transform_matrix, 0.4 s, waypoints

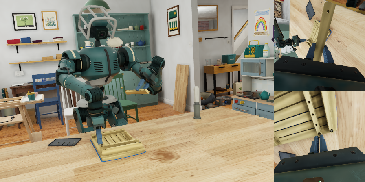R 613 -337 68, -3 3 -100, 94 -33 -4, 6. L 472 5 227, 0 -70 -71, 0 71 -70, 27. Base. Camera 1558 -782 447, -81 57 -16, 58 81 -8
right matrix: 0.328 0.944 -0.028 0.613 0.945 -0.327 0.033 -0.337 0.022 -0.038 -0.999 0.068; gripper: 0.006
left matrix: -1.000 0.003 0.003 0.472 0.000 0.710 -0.704 0.005 -0.004 -0.704 -0.710 0.227; gripper: 0.027
base: 0.000 0.000 0.000

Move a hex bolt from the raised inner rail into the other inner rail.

right matrix: 0.327 0.944 -0.028 0.613 0.945 -0.327 0.033 -0.337 0.022 -0.037 -0.999 0.059; gripper: 0.000
left gripper: 0.000
